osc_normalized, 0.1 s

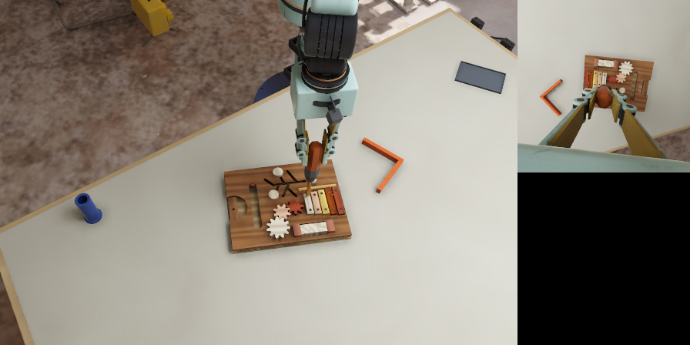R 633 -500 230, 4 -2 -100, -46 -89 0, 33. Base. Camera 1098 -937 1103, -47 29 -83, 54 84 -1

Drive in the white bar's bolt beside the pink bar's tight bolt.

[0.000, 0.000, 0.000, 0.000, 0.000, 0.000, 1.00, 0.000, 0.000, 0.000]
